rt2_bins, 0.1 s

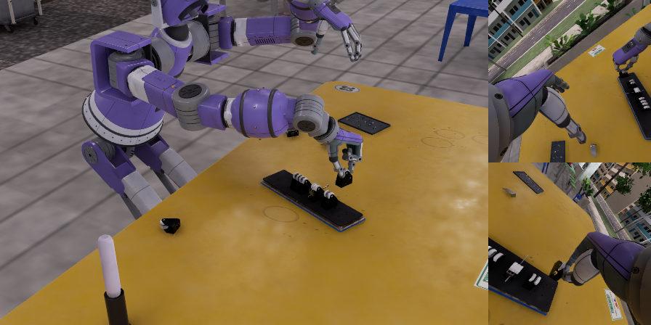R 723 -121 130, 17 2 -99, 34 94 8, 6, tips 15 32 124, 15 60 125, 7 45 63, -10 43 56. L 572 108 341, 0 0 -100, -100 0 0, 96, tips 15 12 123, 21 -106 124, 4 -106 125, -13 -107 122. Base. Camera 1266 -1398 905, -49 73 -48, 84 54 -3

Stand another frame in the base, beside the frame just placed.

0 127 123 120 127 129 128 255 128 128 128 128 128 128 128 128 128 128 128 128 128 128 128 128 128 128 0 128 128 128 128 128 128 128 128 128 128 128 128 128 128 128
